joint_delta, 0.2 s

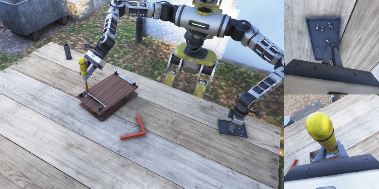R joints 100 61 -113 87 48 -46 69, 625 -429 214, 73 -26 -64, -34 -94 -1, 33. L joints 66 65 -87 95 -102 72 125, 427 356 34, 0 1 -100, 100 5 0, 9. Torso joints 398. Base. Camera 1273 182 921, -66 -28 -70, -44 90 6

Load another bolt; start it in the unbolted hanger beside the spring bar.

R499500501502497499503490 L500500500500500500500501 B500500500
